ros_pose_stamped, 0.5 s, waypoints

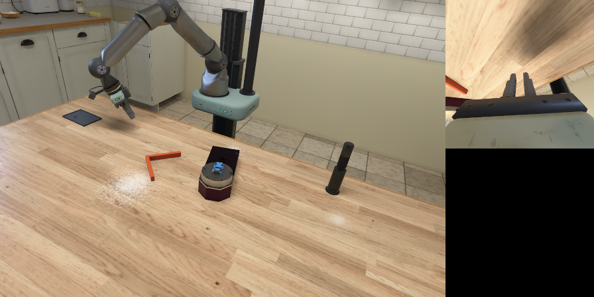R 527 -131 71, -32 31 -90, -69 -73 -1, 15. Base. Camera 1330 682 617, -77 -36 -53, -47 88 8
pose: {position: {x: 0.5270, y: -0.1311, z: 0.0706}, orientation: {x: -0.905, y: 0.360, z: 0.209, w: 0.086}}
gripper: {position: 0.0150}
base: {forward: 0.0000, left: 0.0000, turn_left: 0.000}

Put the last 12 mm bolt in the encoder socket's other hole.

pose: {position: {x: 0.5517, y: -0.2247, z: 0.0608}, orientation: {x: -0.745, y: 0.651, z: 0.105, w: 0.098}}
